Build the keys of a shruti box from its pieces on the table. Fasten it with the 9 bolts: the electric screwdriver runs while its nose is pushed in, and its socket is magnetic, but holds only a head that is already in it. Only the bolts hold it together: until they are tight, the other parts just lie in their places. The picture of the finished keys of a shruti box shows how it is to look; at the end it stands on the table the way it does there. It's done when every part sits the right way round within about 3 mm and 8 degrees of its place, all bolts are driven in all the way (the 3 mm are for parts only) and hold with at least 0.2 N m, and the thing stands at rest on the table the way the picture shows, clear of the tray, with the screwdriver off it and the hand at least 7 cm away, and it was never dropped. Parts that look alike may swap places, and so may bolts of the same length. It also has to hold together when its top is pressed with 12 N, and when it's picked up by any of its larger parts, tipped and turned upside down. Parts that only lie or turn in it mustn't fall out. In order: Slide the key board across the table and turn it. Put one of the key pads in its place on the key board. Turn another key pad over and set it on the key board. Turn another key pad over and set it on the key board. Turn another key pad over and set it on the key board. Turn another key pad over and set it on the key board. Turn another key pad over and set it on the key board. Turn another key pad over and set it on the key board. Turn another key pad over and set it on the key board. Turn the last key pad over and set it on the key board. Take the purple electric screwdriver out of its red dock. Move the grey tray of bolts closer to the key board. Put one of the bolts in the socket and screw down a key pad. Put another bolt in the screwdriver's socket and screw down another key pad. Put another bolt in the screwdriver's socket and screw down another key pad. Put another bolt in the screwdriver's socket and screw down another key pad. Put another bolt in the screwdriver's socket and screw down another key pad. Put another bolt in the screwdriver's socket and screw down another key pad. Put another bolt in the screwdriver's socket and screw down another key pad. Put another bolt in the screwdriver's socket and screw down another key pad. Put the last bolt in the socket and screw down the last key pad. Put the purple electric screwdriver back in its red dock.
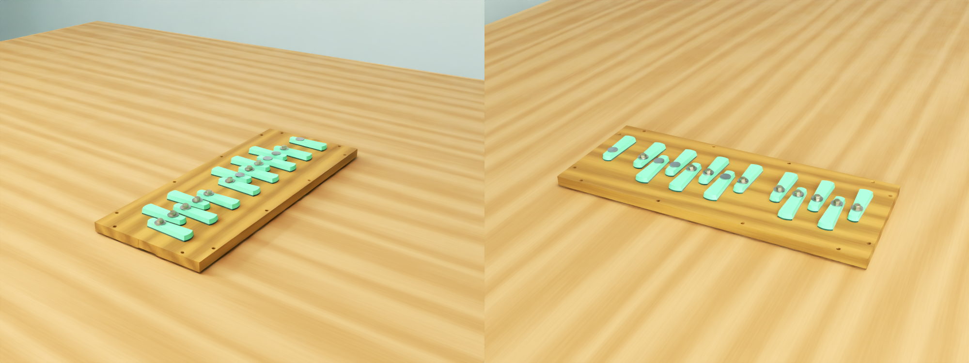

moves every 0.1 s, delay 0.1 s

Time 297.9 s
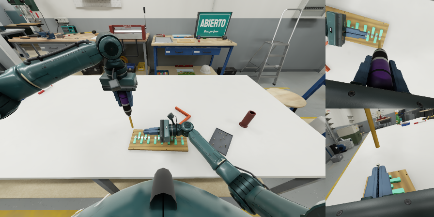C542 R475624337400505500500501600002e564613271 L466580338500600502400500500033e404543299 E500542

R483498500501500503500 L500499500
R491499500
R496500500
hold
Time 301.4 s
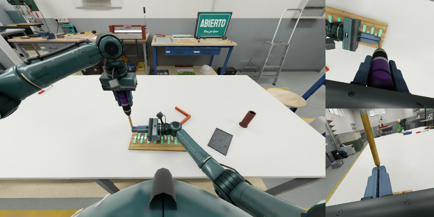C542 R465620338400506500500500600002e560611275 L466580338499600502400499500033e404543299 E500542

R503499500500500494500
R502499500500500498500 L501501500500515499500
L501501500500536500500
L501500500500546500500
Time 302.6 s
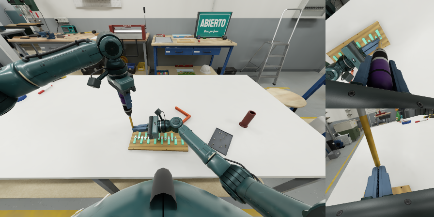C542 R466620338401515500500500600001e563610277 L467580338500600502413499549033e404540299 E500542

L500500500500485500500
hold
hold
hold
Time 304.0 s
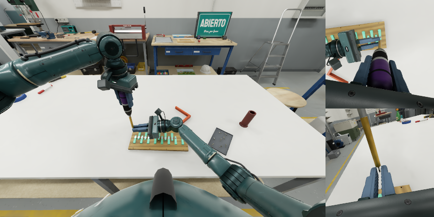C542 R467620338401516500500500600008e564610276 L467580338500600502407499537033e404540299 E500542

R506513494500500491500
R501520491500500484500
R495525488500500479500
R493524489500500480500 L499501500501498500500
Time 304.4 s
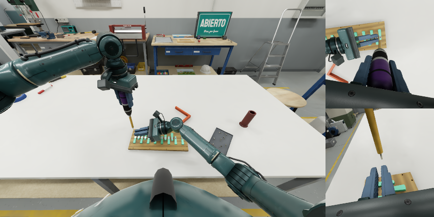C542 R467628334407537500500500600008e568608278 L467580338500600502407499537033e404540299 E500542

R494521492500500484500 L499505500501496500500
R495515496500500490500 L500512500500491500500
R496512498 L499519500499486500500
R498509499 L498523500500483500500
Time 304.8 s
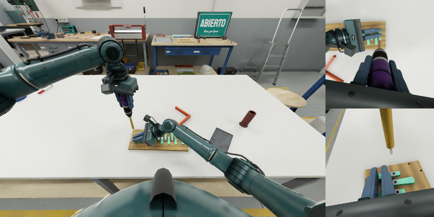C542 R465636332414552500500500600008e567606281 L466585338500600502403499524033e403543298 E500542

R499505500 L499525500500482499500
R499502500 L500522500500485500500
R500502500 L499519501500490500500
L500513501500495500500
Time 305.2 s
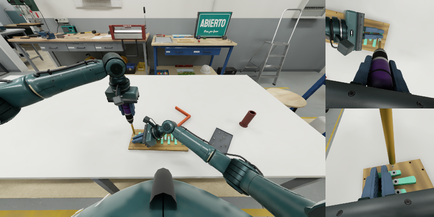C542 R464637332414551500500500600008e566606281 L466595338500600503400500503033e402547298 E500542

L500507500500498500500
L501503500
hold
hold
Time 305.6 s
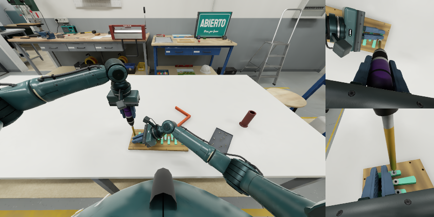C542 R464637332414551500500500600008e566606281 L466598339500600503400500501033e402549298 E500542

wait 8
L499500500
L499501500
L499502500
L500502500
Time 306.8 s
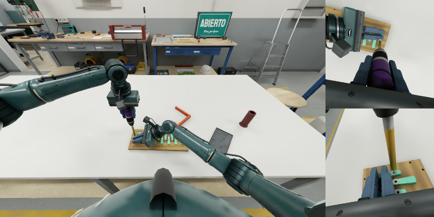C542 R464637332414551500500500600008e566607281 L466598339500600503400500501033e402549298 E500542

L500502500
hold
L500501499
L501500499
L501500500
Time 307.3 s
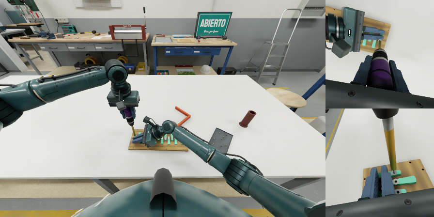C542 R464637332414551500500500600008e566607281 L466598338499600503400499501033e402549298 E500542

L501500501
L500500501
hold
hold
L500499500
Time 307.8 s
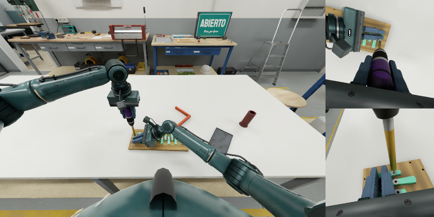C542 R464637332414551500500500600008e566607281 L466598338500600503400500501033e402549298 E500542

hold
L500500500
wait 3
L500500500
hold
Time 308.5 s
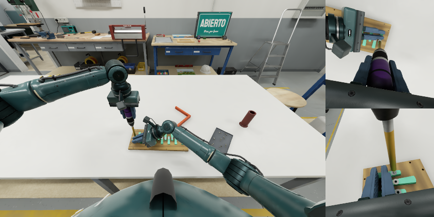C542 R464637332414551500500500600008e566607281 L466599338500600503400500501033e402549298 E500542

L500500500
L500500500
L500501500
hold
hold
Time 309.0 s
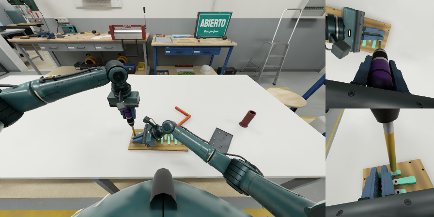C542 R464637332414551500500500600008e566607281 L466599338500600503400500501033e402549298 E500542

hold
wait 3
Le509548498
hold
hold
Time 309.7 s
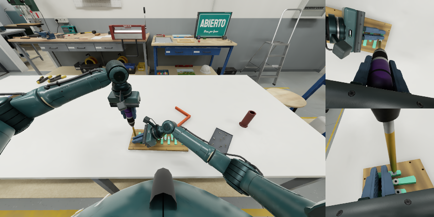C542 R464637332414551500500500600008e566607280 L466600338500600503400500501033e404561297 E500542

hold
L500500500
hold
hold
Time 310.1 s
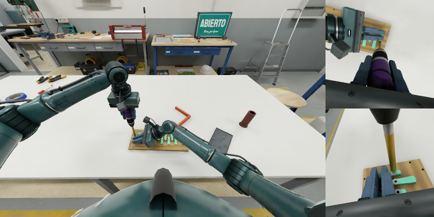C542 R464637332414551500500500600008e566607281 L466600338500600503400500501033e404562297 E500542

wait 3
L500500500
hold
L500500500
L500500500
L500501500
hold
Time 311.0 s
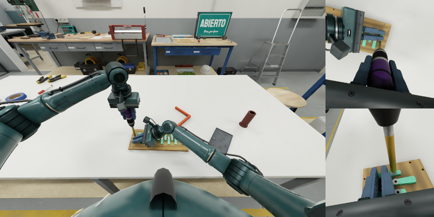C542 R464637332414551500500500600008e566607281 L466600338500600503400500501033e404562297 E500542

hold
L499500501
hold
L500500500
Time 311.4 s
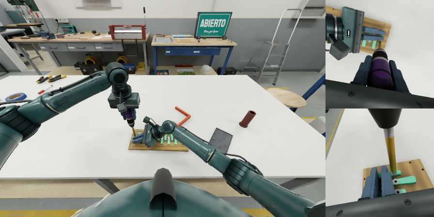C542 R464637332414551500500500600008e566607281 L466601339500600502400500501033e404562297 E500542

hold
L500500500
hold
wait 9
Le510527497
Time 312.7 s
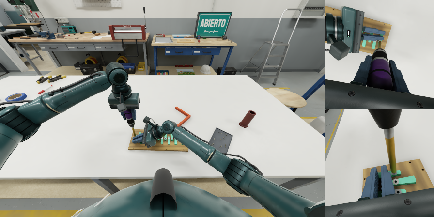C542 R464637332414551500500500600008e566607281 L466601339500600502400500501033e404562297 E500542

hold
hold
hold
hold
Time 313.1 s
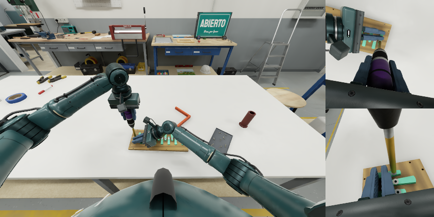C542 R464637332414551500500500600008e566607281 L466601339500600503400500501033e407570296 E500542

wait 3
L499500501
L498500501
L498500501
hold
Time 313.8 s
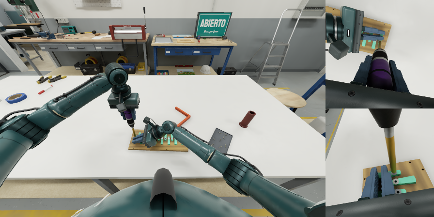C542 R464637332414551500500500600008e566607281 L466601339500600502400500501033e407569296 E500542

hold
L499500499
L500500499
L501500499
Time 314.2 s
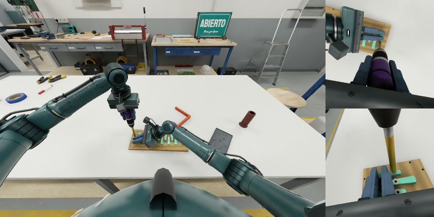C542 R464637332414551500500500600008e566607281 L466601338501600503400501500033e406570296 E500542

L502500500
L502500501
L501499502
L499500502
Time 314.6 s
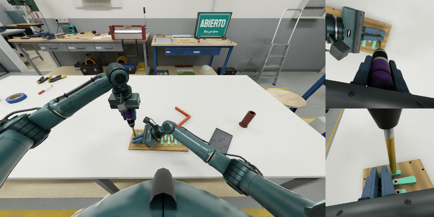C542 R464637332414551500500500600008e566607280 L466601339500600502400500500033e408569297 E500542

hold
L499499500
hold
L499500500
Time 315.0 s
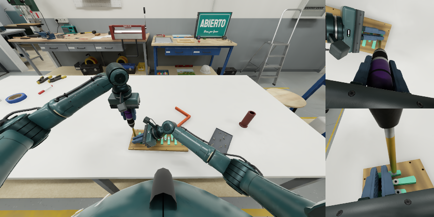C542 R464637332414551500500500600008e566607280 L466601339500600502400500501033e407569297 E500542

hold
L500500500
hold
hold
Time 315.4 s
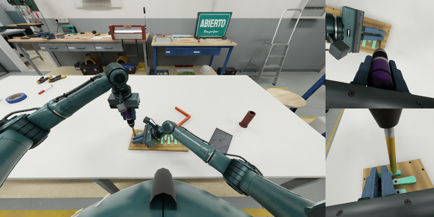C542 R464637332414551500500500600008e566607281 L466601339500600502400500500033e407570296 E500542

hold
Le508517498
hold
hold
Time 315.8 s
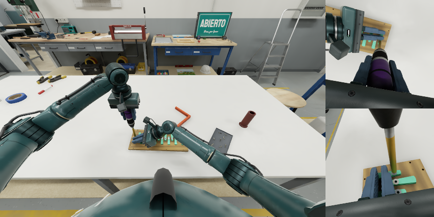C542 R464637332414551500500500600008e566607280 L466601339500600502400500500033e409574296 E500542

hold
hold
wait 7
L499502500
L499503500
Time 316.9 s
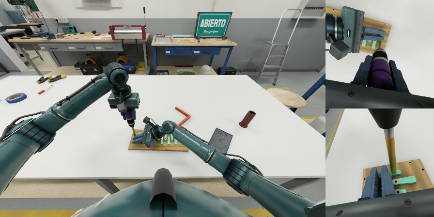C542 R464637332414551500500500600008e566607281 L466601339500600502400500500033e409574296 E500542

L500504500
L500504501
L500504501
hold
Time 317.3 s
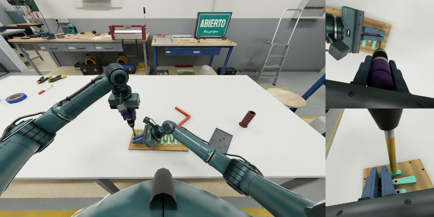C542 R464637332414551500500500600008e566607281 L466601339500600502400500500033e409574296 E500542

L499504500
hold
hold
L500505501
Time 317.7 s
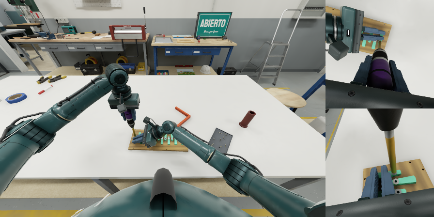C542 R464637332414551500500500600008e566607281 L466602339500600502400500500033e409574296 E500542

hold
hold
hold
L499504500
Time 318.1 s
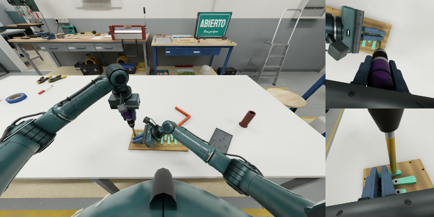C542 R464637332414551500500500600008e566607281 L466602339500600502400500500033e409574296 E500542

hold
hold
L500505501
hold
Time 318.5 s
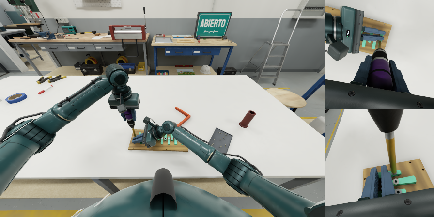C542 R464637332414551500500500600008e566607281 L466602339500600502400500500033e409574296 E500542

hold
hold
hold
L499505500
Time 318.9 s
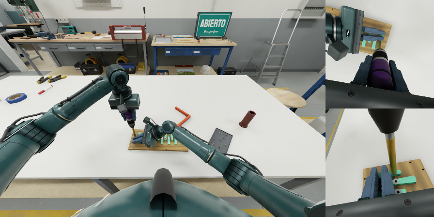C542 R464637332414551500500500600008e566607281 L466602339500600502400500500033e409574296 E500542

hold
hold
hold
hold
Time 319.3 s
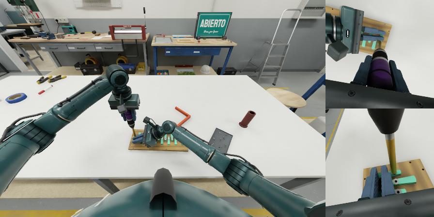C542 R464637332414551500500500600008e566607281 L466602339500600502400500500033e409574296 E500542

hold
hold
hold
L500505501
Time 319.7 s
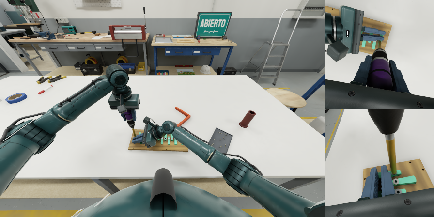C542 R464637332414551500500500600008e566607281 L466602339500600502400500500033e409574296 E500542

hold
hold
hold
hold
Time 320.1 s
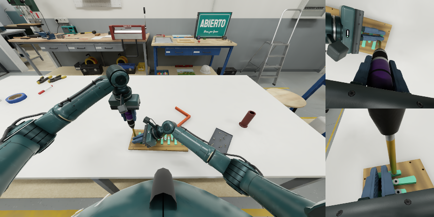C542 R464637332414551500500500600008e566607281 L466603339500600502400500500033e409574296 E500542

L499505500
hold
hold
hold
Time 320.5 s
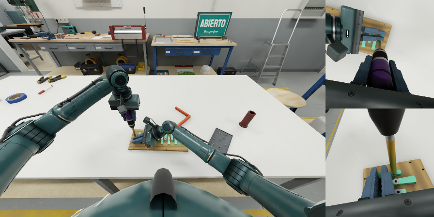C542 R464637332414551500500500600008e566607281 L466603339500600502400500500033e409575296 E500542

hold
hold
hold
L500505501
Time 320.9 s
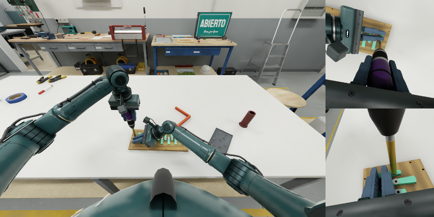C542 R464637332414551500500500600008e566607281 L466603339500600502400500500033e409575296 E500542

hold
hold
L499505500
hold
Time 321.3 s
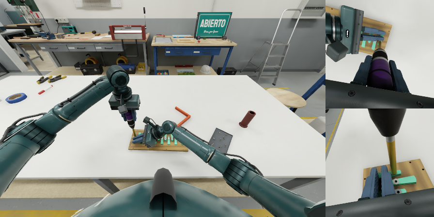C542 R464637332414551500500500600008e566607281 L466603339500600502400500500033e409575296 E500542

hold
hold
hold
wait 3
Le512522496
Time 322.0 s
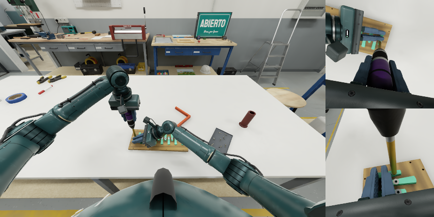C542 R464637332414551500500500600008e566607281 L466603339500600502400500500033e409575296 E500542

hold
hold
hold
hold
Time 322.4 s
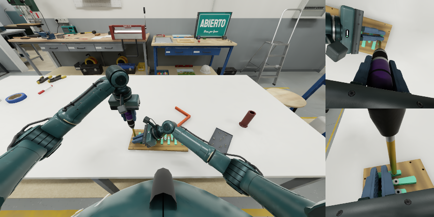C542 R464637332414551500500500600008e566607281 L466603339500600502400500500033e412580295 E500542

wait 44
L500504500
L500503500e497497500
R500503500 L499500500
L499497500e495492501
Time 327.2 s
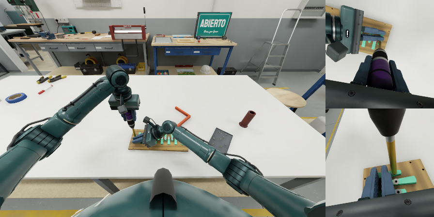C542 R464637332414551500500500600008e566607281 L466602339500600503400500500033e411578295 E500542

L499495500
L499491500e497489504
L500483500e496483506
L502477500500501500500e497478508
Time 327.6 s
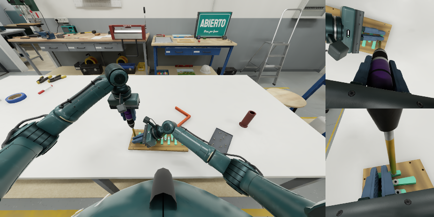C542 R464637332414551500500500600008e566607281 L466600338500600503400500500033e410573297 E500542

R500500500 L504474501500504500500e497474509
R500496499 L506472501500506500500e498470509
R504490500500500499500 L507471501500508500500e500469508
R509484502500500498500 L509471500500509500500e502470508
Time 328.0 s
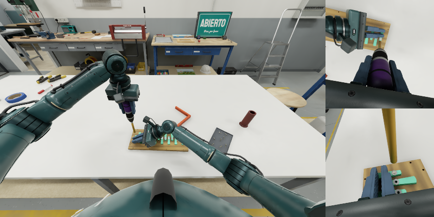C542 R465636332414552500500500600008e567606281 L468588339500600503400500507033e409561300 E500542

R520487503499501495500 L508478499500507500500e503477506
R534493504497502491500 L505485500500505500500
R543497505497502489500 L503491500e500490501
R547501506497502489500
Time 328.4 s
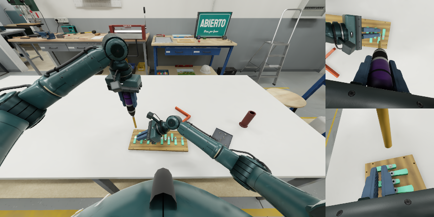C542 R476632334420560501502502600008e577602283 L471580339500600503401500517033e410554302 E500542

R549502507497502488500
R552501506496503487500
R553500505496503487500e531485502
R552501505497503488500
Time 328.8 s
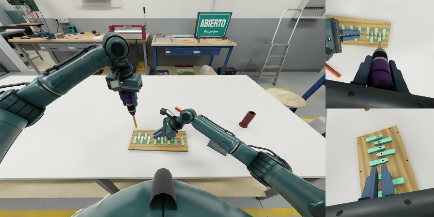C542 R499632336433574500508506599008e591597283 L471580339500600503401500517033e410554302 E500542

R552501505497503488500
R554500507498503487500
R553501507498503487500
R553501507498503488500
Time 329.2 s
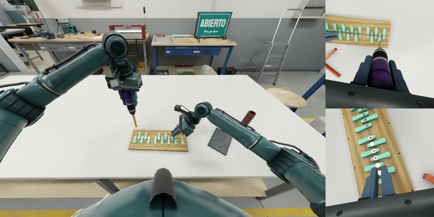C542 R522632339448586501514508599008e601590282 L471580339500600503401500517033e410553302 E500542

R552501507498503488500
R552501507498504487500e518483498
R552501507498504487500
R554502506498504487500
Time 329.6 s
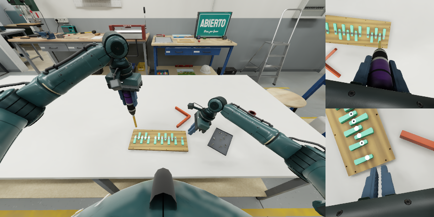C542 R546632342465594501521507597008e609583280 L471580339500600503401500517033e410553302 E500542

R554501507499504488500
R554500507499504487500
R552499507499504487500
R552499506499504487500
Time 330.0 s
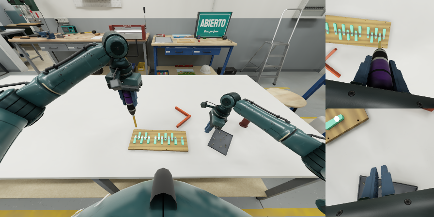C542 R570632345484599500528505596008e615578279 L471579339500600503401500517033e410553302 E500542

R546502505500504489500
R537505504500503491500e506492498
R524507502500502494500
R511507501500501497500
